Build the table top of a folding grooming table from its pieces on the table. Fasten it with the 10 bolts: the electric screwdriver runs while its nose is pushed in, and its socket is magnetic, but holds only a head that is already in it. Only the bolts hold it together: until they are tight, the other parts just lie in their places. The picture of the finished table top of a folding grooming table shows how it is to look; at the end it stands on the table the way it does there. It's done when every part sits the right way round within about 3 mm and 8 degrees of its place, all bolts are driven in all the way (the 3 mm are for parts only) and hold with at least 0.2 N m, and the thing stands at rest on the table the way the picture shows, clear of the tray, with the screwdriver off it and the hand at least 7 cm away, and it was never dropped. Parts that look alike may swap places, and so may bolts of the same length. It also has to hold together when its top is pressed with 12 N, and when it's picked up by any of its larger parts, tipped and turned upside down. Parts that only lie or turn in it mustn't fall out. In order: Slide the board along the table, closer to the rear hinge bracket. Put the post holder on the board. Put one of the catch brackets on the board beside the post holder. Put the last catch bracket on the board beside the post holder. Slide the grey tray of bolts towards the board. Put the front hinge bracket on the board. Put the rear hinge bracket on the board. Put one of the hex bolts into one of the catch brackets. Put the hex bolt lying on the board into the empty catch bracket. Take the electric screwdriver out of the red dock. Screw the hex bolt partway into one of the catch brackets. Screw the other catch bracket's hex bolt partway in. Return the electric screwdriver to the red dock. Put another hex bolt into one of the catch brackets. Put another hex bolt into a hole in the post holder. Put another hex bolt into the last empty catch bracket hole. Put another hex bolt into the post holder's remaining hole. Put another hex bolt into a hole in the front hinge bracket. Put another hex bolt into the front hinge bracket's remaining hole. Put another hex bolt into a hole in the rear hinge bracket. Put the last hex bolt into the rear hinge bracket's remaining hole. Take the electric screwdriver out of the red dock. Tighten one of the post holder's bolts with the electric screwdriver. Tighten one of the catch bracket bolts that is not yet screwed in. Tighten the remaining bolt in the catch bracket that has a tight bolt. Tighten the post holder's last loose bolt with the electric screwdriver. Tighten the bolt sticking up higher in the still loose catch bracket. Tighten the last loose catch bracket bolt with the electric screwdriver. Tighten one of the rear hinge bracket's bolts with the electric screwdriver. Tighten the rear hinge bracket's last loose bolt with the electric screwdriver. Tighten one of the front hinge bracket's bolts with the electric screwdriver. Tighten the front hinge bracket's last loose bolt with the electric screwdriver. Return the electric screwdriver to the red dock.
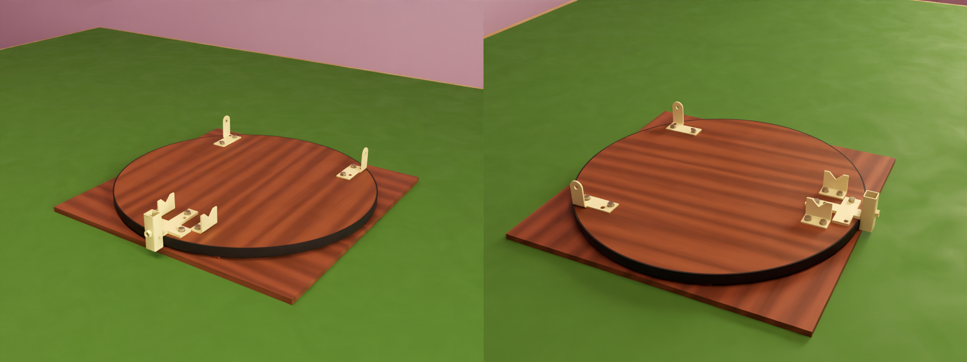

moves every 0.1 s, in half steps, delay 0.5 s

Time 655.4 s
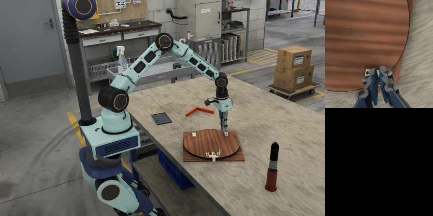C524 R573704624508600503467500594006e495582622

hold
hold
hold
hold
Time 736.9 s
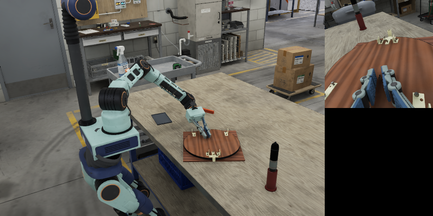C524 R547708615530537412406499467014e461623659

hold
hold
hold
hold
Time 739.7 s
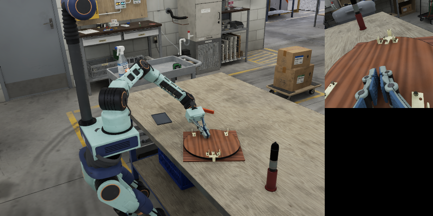C524 R547708615530538412406499467006e461623659

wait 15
R500494502504500504500
R496486506509496511500
R491480509522492528500
R485478515535486542500
R483480517545482549500
R483484517549478551500
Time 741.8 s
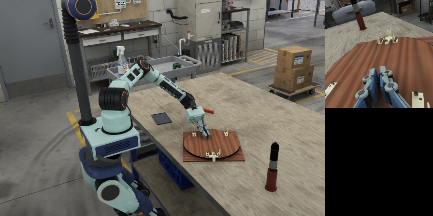C524 R547708615530538412406499467006e461623659

R483486515551474549500
R483490515553472546500
R483490515555468542500
R483492513556466540500
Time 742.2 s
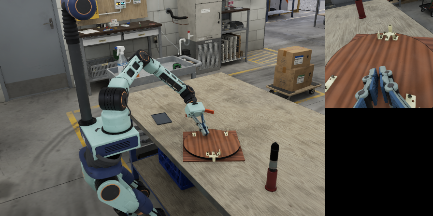C524 R545704617527556421409487460006e463605655

R485492513556466534500
R487494513552468527500
R491496509539476519500
R494498506525484512500
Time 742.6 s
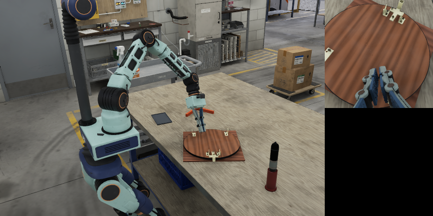C524 R541701621513587452426476437006e473577635

R496500504514492507500
hold
hold
hold
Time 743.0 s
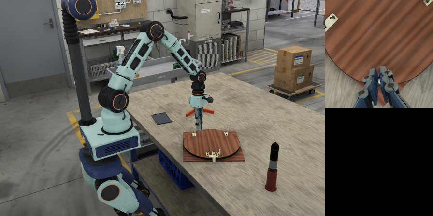C524 R537699624497600491450491414006e485563608

hold
hold
hold
hold
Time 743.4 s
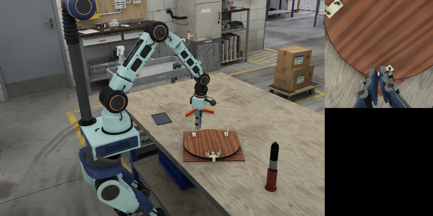C524 R536699625492600503457500410006e489562600

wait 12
R498502500
R494506504
R490510505
R488516507
R490520505
R492520503
R498518502
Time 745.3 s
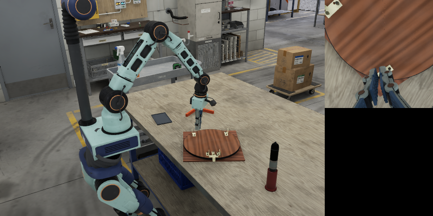C524 R536699625492600503457499410006e489562600

R500514500
R500508500
R500506500
hold
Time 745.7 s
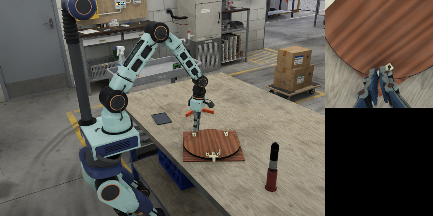C524 R534703626492600503457499410006e490563602

R500504500
hold
hold
hold
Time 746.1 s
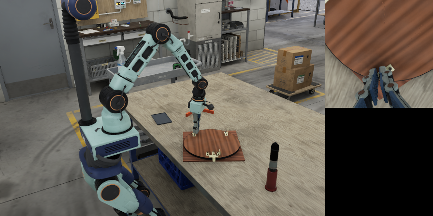C524 R533705626492600503457499410006e491565603

hold
hold
hold
hold
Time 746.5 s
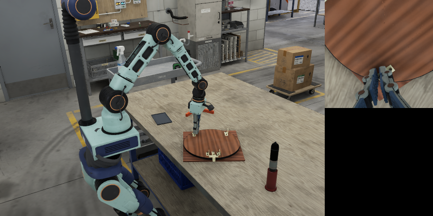C524 R533706626492600503457499410006e491565603

hold
hold
hold
hold
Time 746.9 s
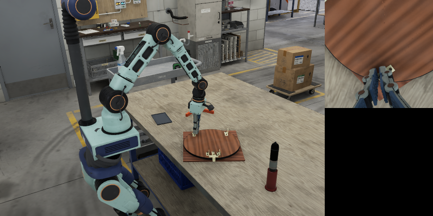C524 R533706626492600503457499410006e491565603

hold
hold
hold
hold
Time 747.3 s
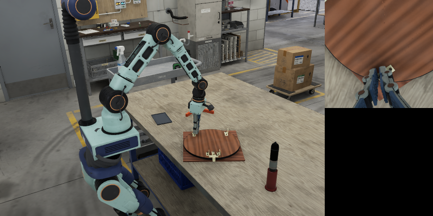C524 R533706626492600503457499410006e491565603

hold
hold
hold
hold
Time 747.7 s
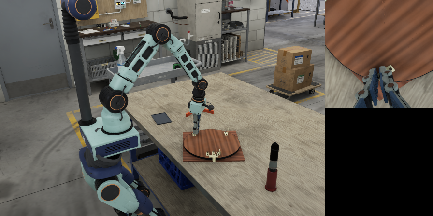C524 R533706626492600503457499410006e491565603

hold
hold
hold
hold
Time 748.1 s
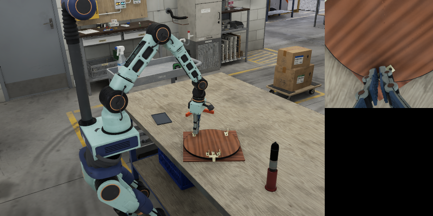C524 R533706626492600503457499410006e491565603

hold
hold
hold
hold
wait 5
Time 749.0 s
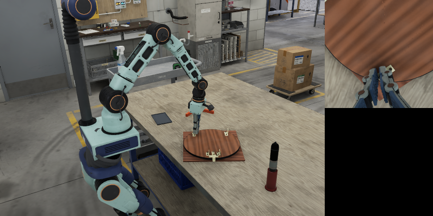C524 R533706626492600503457499410006e491565603

hold
hold
hold
hold
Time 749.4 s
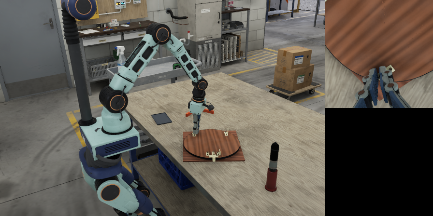C524 R533706626492600503457499410006e491565603

hold
R500502500
hold
R500502500
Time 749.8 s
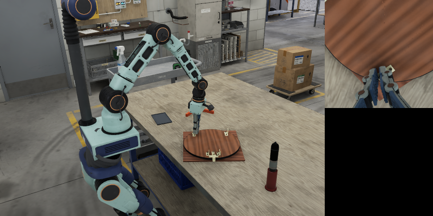C524 R533706626492600503457499410006e491565603

R500502500
R500502500
R500502500500500500514
R500500500500500500506
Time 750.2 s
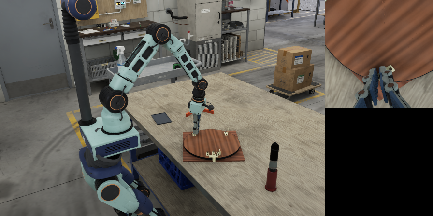C524 R533706626492600503457499410006e491565603

hold
hold
hold
R500496500
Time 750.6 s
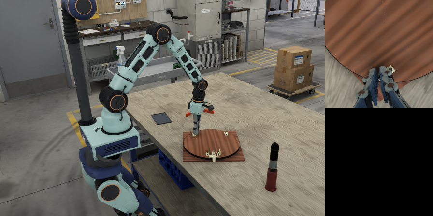C524 R533707626492600503457499410006e492565603

R500492500
R500482500
R502474496500500500540
R514468473498502498540
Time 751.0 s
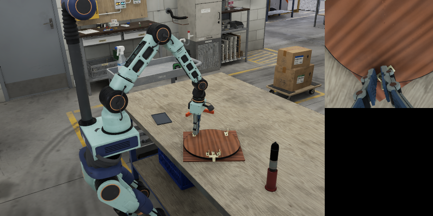C524 R533707626492600503457499410012e492565603

R530466444496504496540
R539470426494506494540
R541476423494506494540
R546478417494506494540
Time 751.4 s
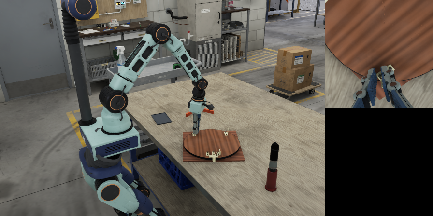C524 R533705626492600503457499410012e491564602

R546476417494504494536
R543476419494504494500
R541476419495506492500
R544476417493506491500
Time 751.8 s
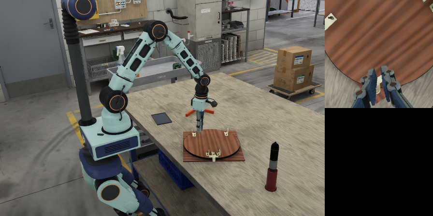C524 R539698616495600501455499411014e488560598

R543476419493506491500
R543476419494506494500
R541476419494506494500
R543478419495506492500
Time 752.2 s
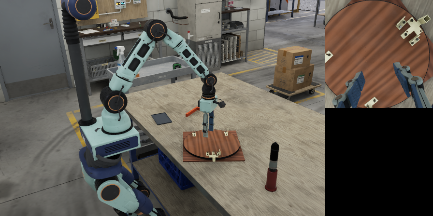C524 R548693599500600498451498413063e489559592

R543478419495506492500
R543476419495504492500
R546474417495504492500
R543476421495506492500
